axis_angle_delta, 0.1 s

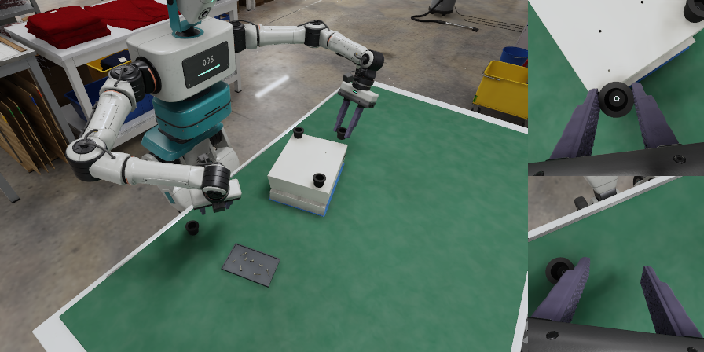R 394 -265 89, -39 26 -88, 56 83 0, 64. L 543 259 144, -7 -34 -94, -98 19 0, 40. Base. Camera 916 -694 840, -45 58 -68, 79 61 0

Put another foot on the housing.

right position: -2.6 -3.9 -1.0; rotation: -0.22 -0.46 0.86 8.7
left position: 0.7 -0.9 0.2; rotation: 0.00 0.00 1.00 0.5; gripper: 3.0
base: 0.0 0.0 0.0
